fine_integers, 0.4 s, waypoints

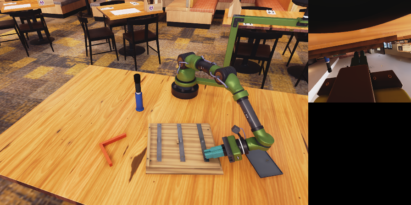R 485 194 40, 27 -89 -37, 96 29 0, 6. Camera 1059 164 720, -75 -26 -60, -31 95 -2
48545,19372,4045,12179,16413,-8322,613

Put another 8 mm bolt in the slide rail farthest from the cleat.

48545,19372,3845,12178,16413,-8320,21
